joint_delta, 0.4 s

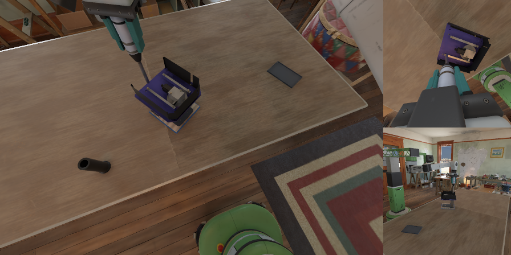R joints 21 95 -83 100 96 -96 109, 848 207 317, 0 0 -100, -50 -87 0, 36. Torso joints 425. Base. Head -20 68. Camera 495 176 560, 34 -13 -93, -34 -94 0

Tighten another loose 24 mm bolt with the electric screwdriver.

R494487490506487509510464 B500500500 E499500
